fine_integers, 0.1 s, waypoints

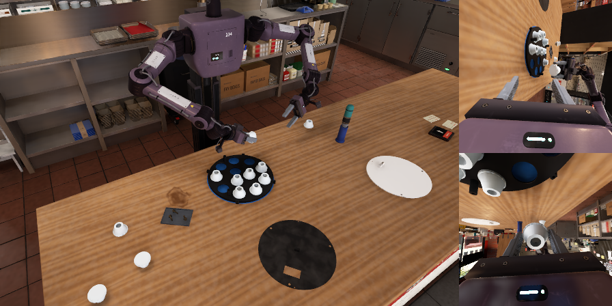R 489 -58 141, -3 86 -52, -99 -9 -8, 54. L 474 174 148, 26 -87 -42, -4 -44 90, 70. Base. Camera 1357 -681 928, -66 39 -64, 51 86 0
48943,-5841,14117,-16918,14762,8710,5402,47389,17438,14804,20128,1276,2854,6983,0,0,0

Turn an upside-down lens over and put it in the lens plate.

48357,-8263,11708,-19284,16574,6790,4576,45133,23405,12838,23236,811,2202,6983,-1,0,1
